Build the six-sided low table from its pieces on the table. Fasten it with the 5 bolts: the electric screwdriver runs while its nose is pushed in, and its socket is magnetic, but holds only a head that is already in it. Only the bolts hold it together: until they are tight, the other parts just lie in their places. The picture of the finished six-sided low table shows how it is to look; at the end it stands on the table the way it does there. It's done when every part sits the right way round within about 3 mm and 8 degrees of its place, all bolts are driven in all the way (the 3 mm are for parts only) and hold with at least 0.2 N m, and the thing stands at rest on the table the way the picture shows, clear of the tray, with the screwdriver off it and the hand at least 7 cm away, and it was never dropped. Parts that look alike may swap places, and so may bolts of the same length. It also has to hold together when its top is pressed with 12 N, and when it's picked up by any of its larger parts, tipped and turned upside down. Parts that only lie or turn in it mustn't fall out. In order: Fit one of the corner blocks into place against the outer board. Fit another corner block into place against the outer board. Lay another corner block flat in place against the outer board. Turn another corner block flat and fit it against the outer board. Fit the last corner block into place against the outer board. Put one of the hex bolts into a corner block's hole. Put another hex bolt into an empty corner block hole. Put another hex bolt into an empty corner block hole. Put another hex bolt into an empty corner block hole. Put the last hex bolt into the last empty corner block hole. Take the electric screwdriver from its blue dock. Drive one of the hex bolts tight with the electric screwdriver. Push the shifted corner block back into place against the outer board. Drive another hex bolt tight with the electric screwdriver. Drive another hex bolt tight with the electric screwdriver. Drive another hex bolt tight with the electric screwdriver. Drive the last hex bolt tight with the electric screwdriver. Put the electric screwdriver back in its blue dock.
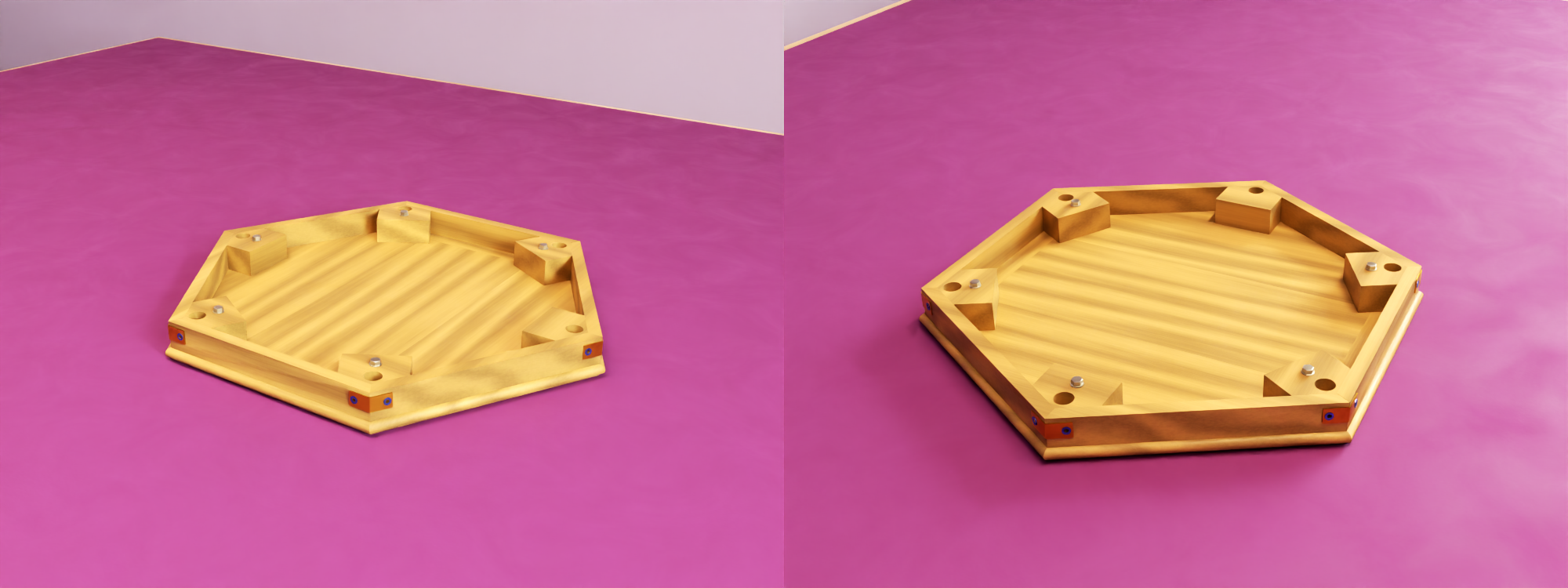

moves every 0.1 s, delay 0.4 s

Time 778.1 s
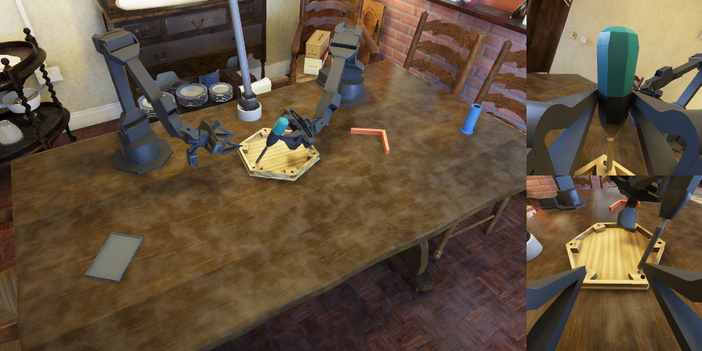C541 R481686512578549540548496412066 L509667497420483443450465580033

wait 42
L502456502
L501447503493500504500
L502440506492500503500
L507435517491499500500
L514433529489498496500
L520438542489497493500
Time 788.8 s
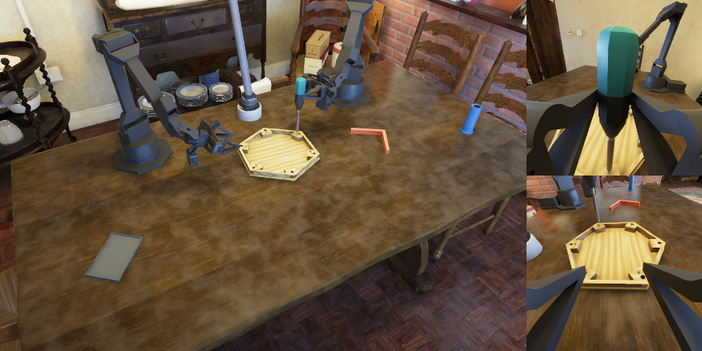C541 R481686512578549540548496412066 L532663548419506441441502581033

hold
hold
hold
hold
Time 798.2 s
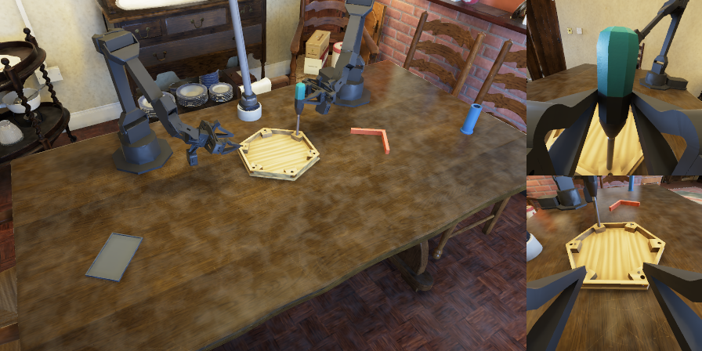C541 R481686512578549540548496412066 L532667548420506441441502581033

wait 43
L501509501
hold
hold
hold
hold
hold
hold
hold
L501507500502500499500
L502499497502500502500
L504490492502501506500
L508488487506501509500
L511490482509501511500
L512493480511501511500
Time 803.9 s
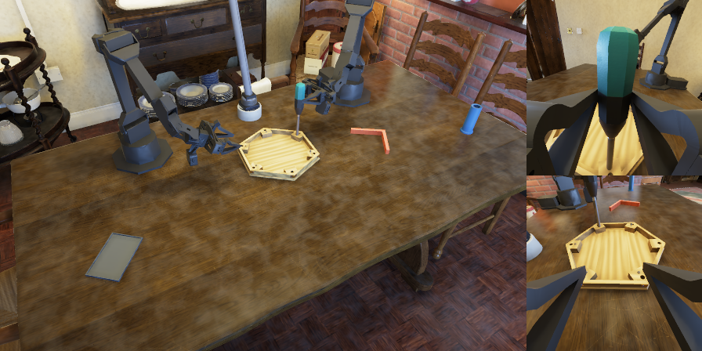C541 R481686512578549540548496412066 L532667548420506441441502581033

L512494479512501512500
L512496479512501512500
L513497479513501513500
L513498479513501513500
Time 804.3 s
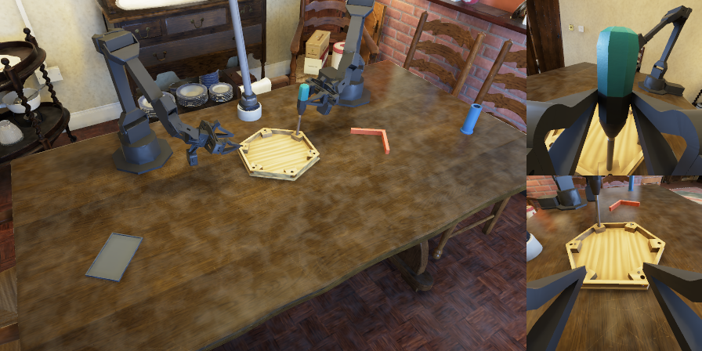C541 R481686512578549540548496412066 L535667545419505442442489580033

L512497480511501512500
L510488485507500509500
L507478489502500507500
L505472493
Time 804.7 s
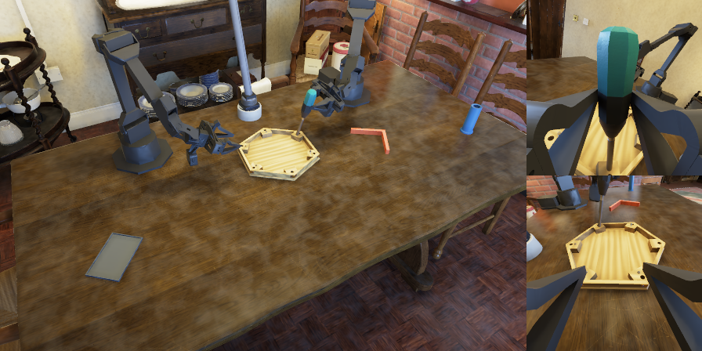C541 R481686512578549540548496412066 L540668539418505443444470578033

L503471495
L502472496
hold
hold
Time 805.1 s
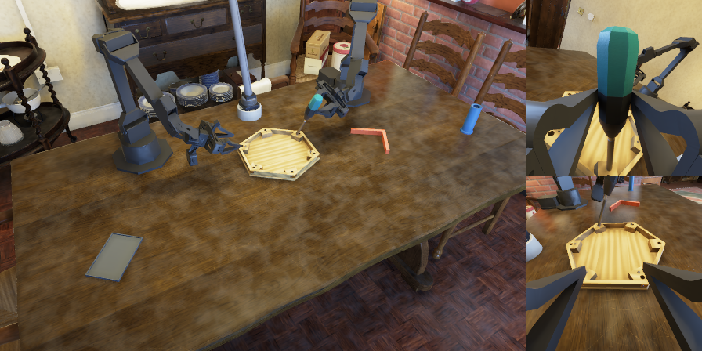C541 R481686512578549540548496412066 L542669536418505444447459574033

hold
hold
hold
hold
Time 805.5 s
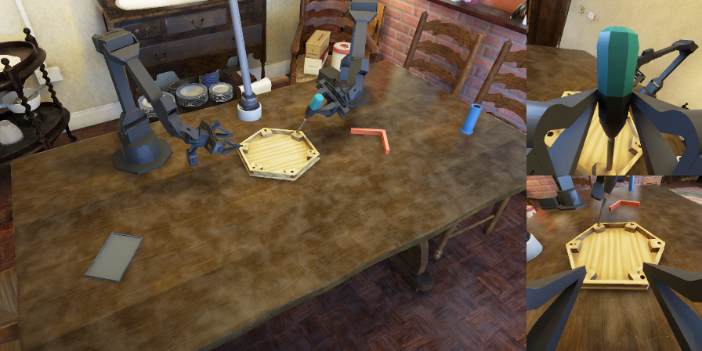C541 R481686512578549540548496412066 L542668536417506444447458574033

hold
hold
hold
hold
hold
hold
hold
hold
hold
hold
hold
hold
hold
hold
hold
hold
hold
hold
L501476498494499502500
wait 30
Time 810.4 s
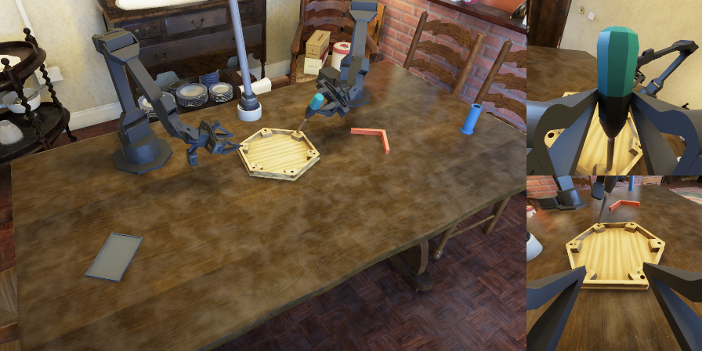C541 R481686512578549540548496412066 L542668535418505444447459574033

hold
hold
hold
hold
hold
hold
hold
hold
hold
hold
hold
hold
hold
hold
hold
hold
hold
hold
hold
L501477499
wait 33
L500476499494499502500
L499470498493499501500
L498463495490498499500
L498458487484495495500
L498458478479491491500
L499463468476488487500
L498467463476487485500
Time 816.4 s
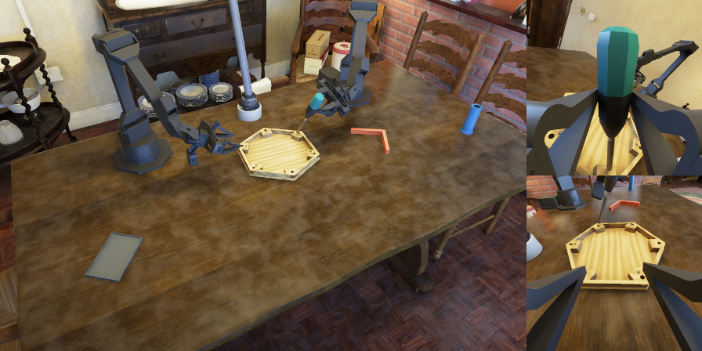C541 R481686512578549540548496412066 L542667535418506443446460574033

L498470465478488485500
L497476471482490487500
L497488481488493492500
L497497490493496496500
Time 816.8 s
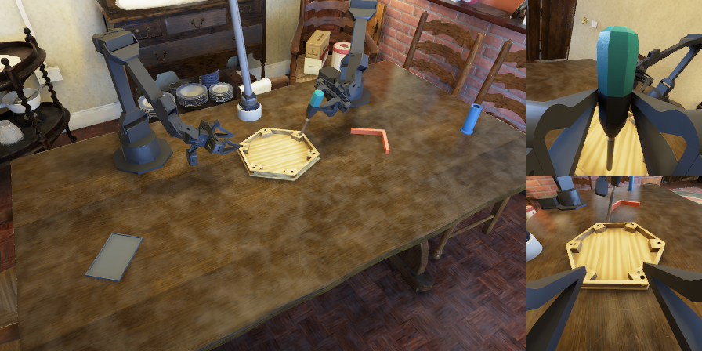C541 R481686512578549540548496412066 L542662528424506436436479574033

L497501496
L498500498
hold
hold
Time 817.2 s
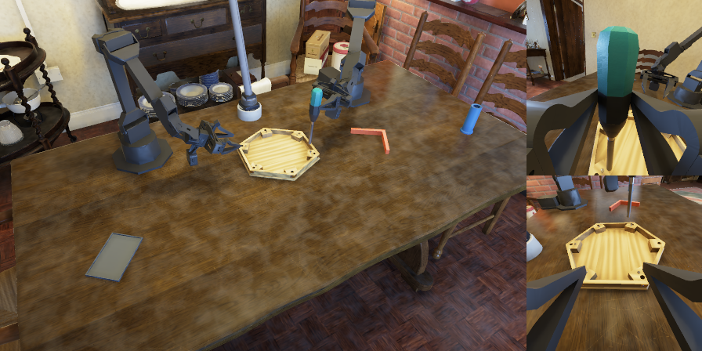C541 R481686512578549540548496412066 L542659521431505427427501569033

hold
hold
hold
hold
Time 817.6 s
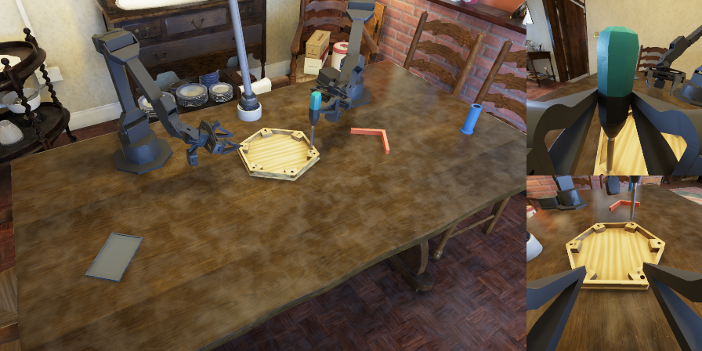C541 R481686512578549540548496412066 L542661520432506426426503568033

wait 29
L499492500
L499495500
L500497500
L500500500498500501500
L501500500
L502500499
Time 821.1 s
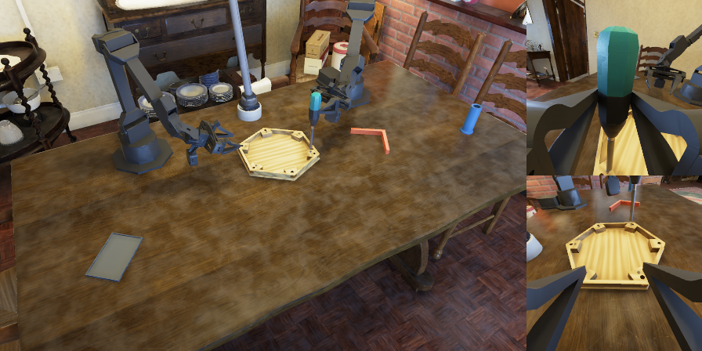C541 R481686512578549540548496412066 L542661520432506427427503568033

L502498499
L502497499
L502496499499499502500
L502496500
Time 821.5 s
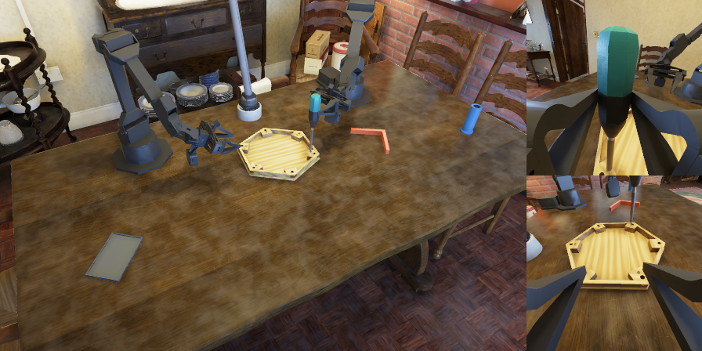C541 R481686512578549540548496412066 L542663520432506427427503568033

L502496500499500501500
L501496500
hold
hold
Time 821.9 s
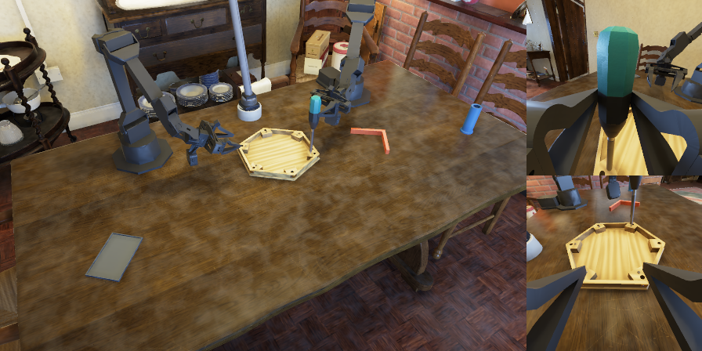C541 R481686512578549540548496412066 L542664520432506426427503568033

hold
hold
hold
hold
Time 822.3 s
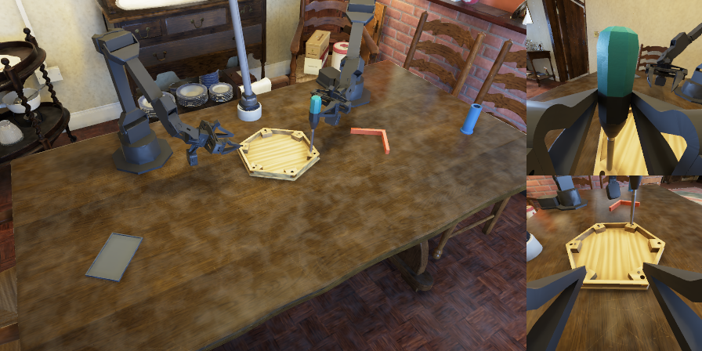C541 R481686512578549540548496412066 L542664520432505427427503568033

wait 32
L501497500
L501500500
L500504500500499500500
L500508500501499499500
L500511500
L500512501502500499500
L500512501
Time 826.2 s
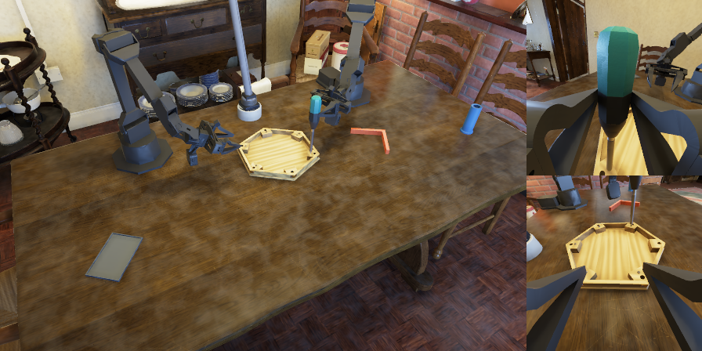C541 R481686512578549540548496412066 L542664520432505427427503568033

L500512502502500498500
hold
L501510501
hold
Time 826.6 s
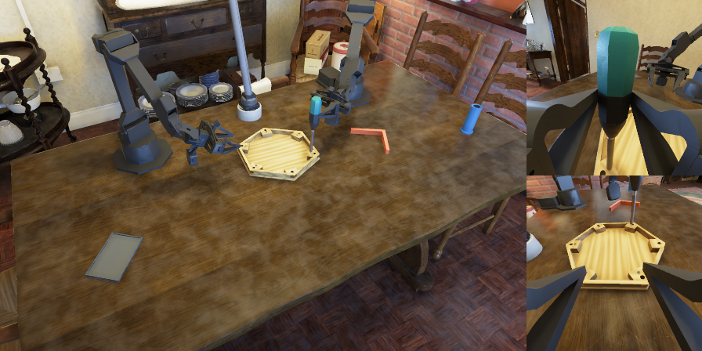C541 R481686512578549540548496412066 L542665520433505426426502567033

hold
L500510501
hold
hold
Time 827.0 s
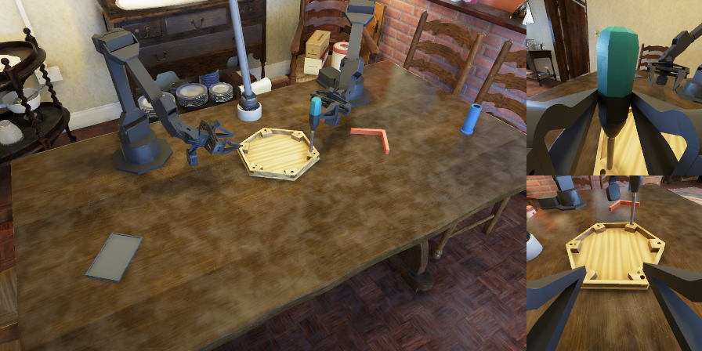C541 R481686512578549540548496412066 L542666520433505426426502567033

L500510501
hold
L500510501
hold
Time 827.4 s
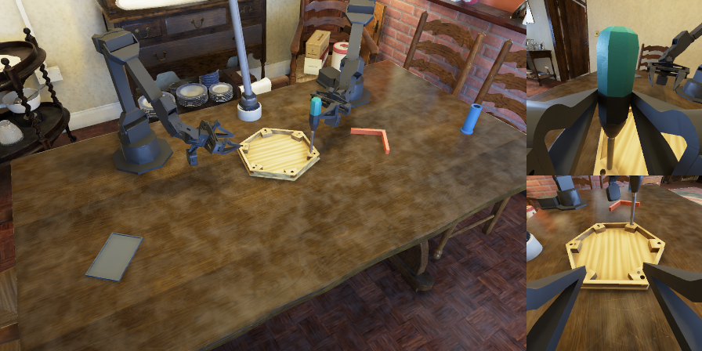C541 R481686512578549540548496412066 L542666520433505426426502567033

L500511500
hold
hold
L501510501
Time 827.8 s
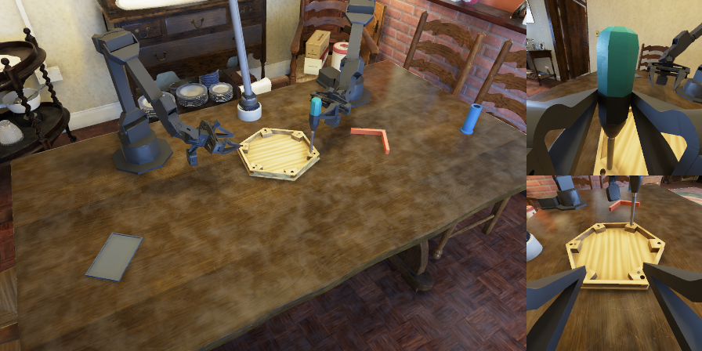C541 R481686512578549540548496412066 L542666519433505426426502567033

hold
hold
hold
L501510501
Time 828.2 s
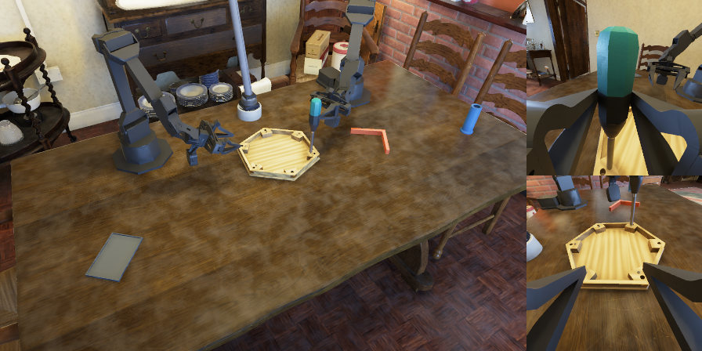C541 R481686512578549540548496412066 L542666519433506426426502567033

hold
L501511501
hold
hold
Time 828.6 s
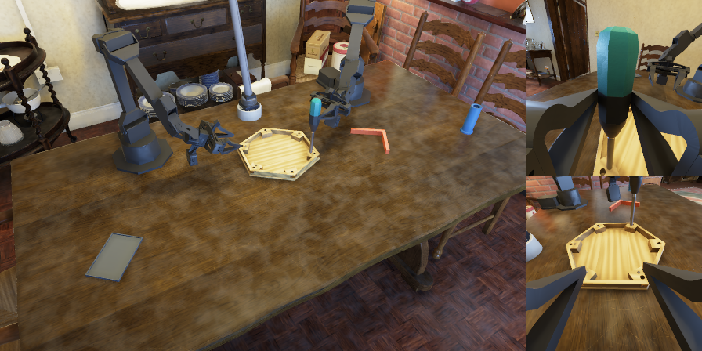C541 R481686512578549540548496412066 L542666519433505426426502567033

L502511501
hold
L502511501
hold
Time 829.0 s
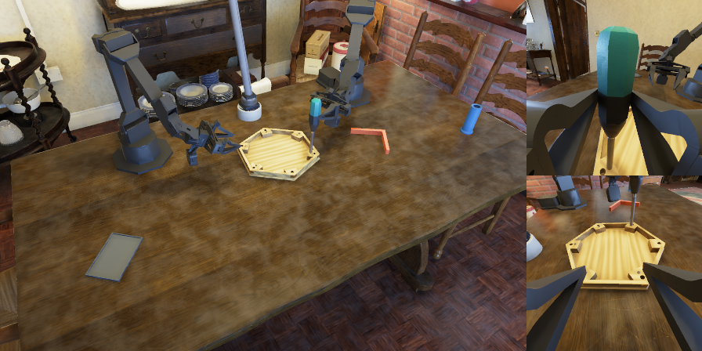C541 R481686512578549540548496412066 L542667519433506426426502567033

hold
hold
hold
hold
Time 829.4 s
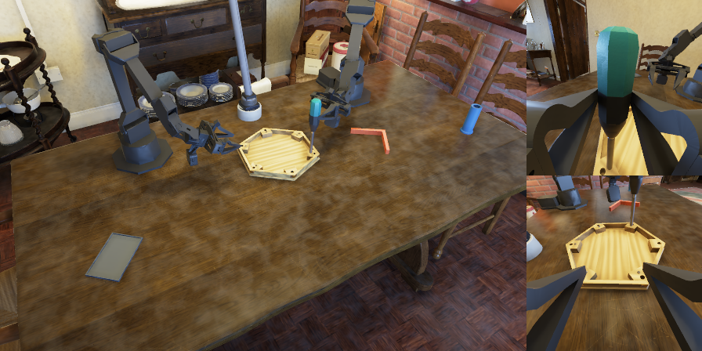C541 R481686512578549540548496412066 L542667520433505426426502567033

hold
hold
hold
hold
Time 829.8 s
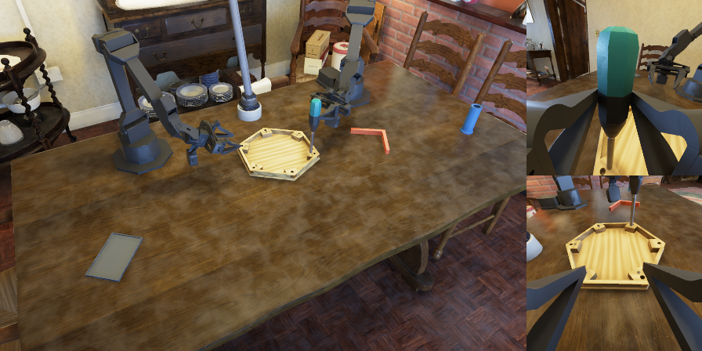C541 R481686512578549540548496412066 L542667520433505426426502567033

hold
hold
hold
hold
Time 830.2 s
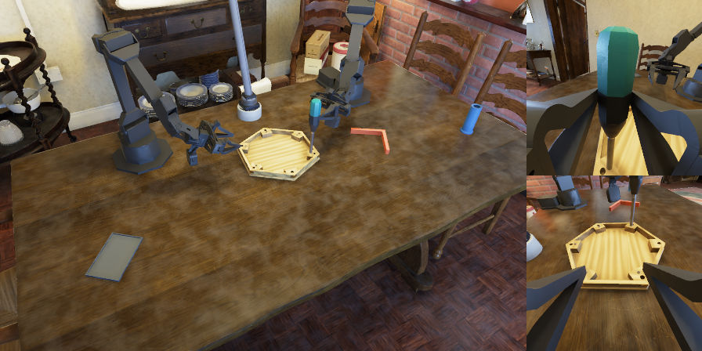C541 R481686512578549540548496412066 L542667520433505426426502567033

hold
hold
hold
hold
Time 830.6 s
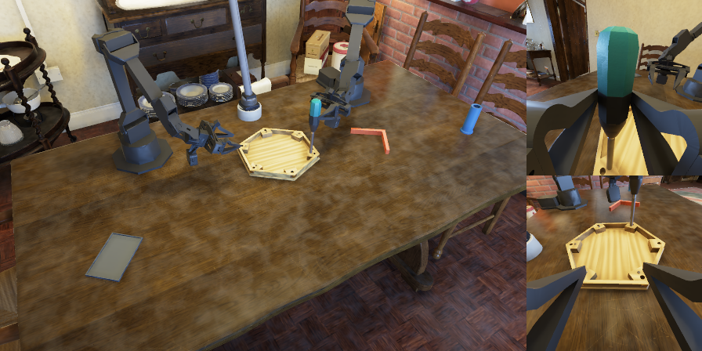C541 R481686512578549540548496412066 L542667520433505426426502567033

hold
hold
L502509501502500498500
hold
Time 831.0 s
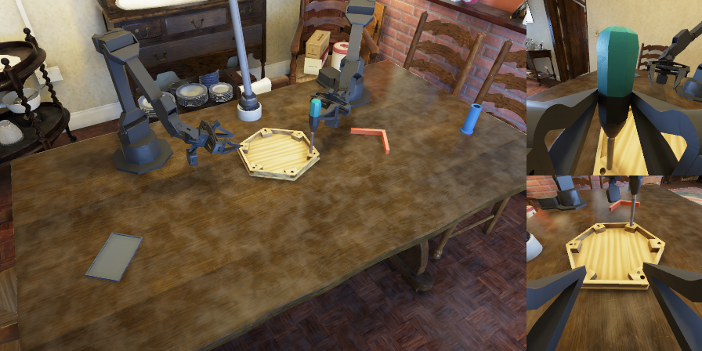C541 R481686512578549540548496412066 L542667520433505426426502567033

hold
hold
hold
hold
